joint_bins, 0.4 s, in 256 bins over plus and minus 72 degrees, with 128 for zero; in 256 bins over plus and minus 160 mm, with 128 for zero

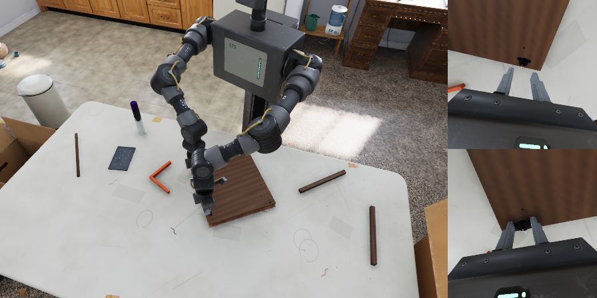R joints 89 -9 -125 75 -56 7 -150, 507 18 50, 0 0 -100, 55 84 0, 34. L joints 87 10 -113 55 -68 10 105, 634 178 88, 0 0 -100, 54 84 0, 36. Torso joints 761. Base. Camera 1070 586 1166, -52 -38 -76, -60 80 1

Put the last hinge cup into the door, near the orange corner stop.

128 128 128 128 128 128 128 104 128 128 128 128 128 128 128 83 128 128 128 128
